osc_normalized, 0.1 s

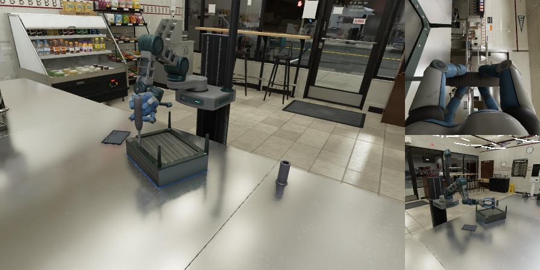R 739 206 992, 87 49 1, 33 -61 72, 43, tips 0 -32 156, 31 0 155, 0 31 156, -30 0 155. Base. Camera 1423 970 1358, -76 -50 -41, -57 82 5

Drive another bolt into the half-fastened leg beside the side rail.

[-0.006, -0.002, 0.005, 0.000, 0.000, 0.000, 0.65, 0.000, 0.000, 0.000, 0.000, 0.000, 0.000, 0.000, 0.000, 0.000, 0.000, 0.000, 0.000, 0.000, 0.000, 0.000]
